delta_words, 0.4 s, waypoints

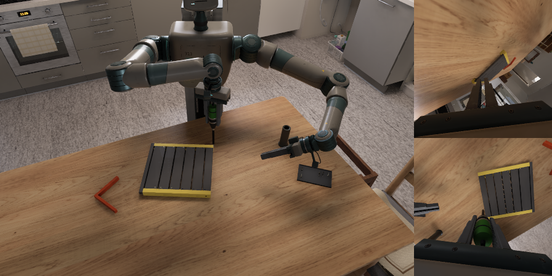R 10 846 941, 1 100 -1, -93 1 38, 37. L 231 992 873, -86 50 13, -40 -49 -77, 9. Base. Camera 1114, -1 71 71, 100 2 0

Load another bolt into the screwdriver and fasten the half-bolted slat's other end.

R left 83 down 35 away 59 tipaway 1 close 10 L right 68 down 28 near 4 tipnear 21 cw 19 tipright 13 open 1 B500500500
